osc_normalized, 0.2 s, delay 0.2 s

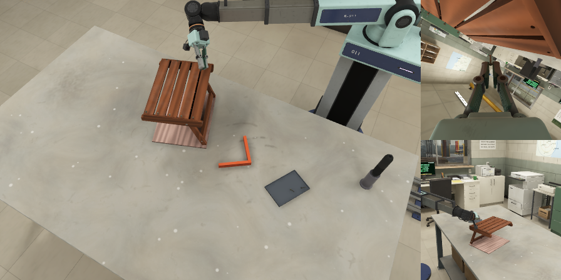R 550 -569 248, 69 59 -42, -72 49 -50, 6. Base. Camera 1379 -60 1177, -48 -27 -83, -50 87 0

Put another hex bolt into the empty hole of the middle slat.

[-0.071, -0.193, -0.026, 0.264, 0.100, -0.087, 1.00, 0.000, 0.000, 0.000]
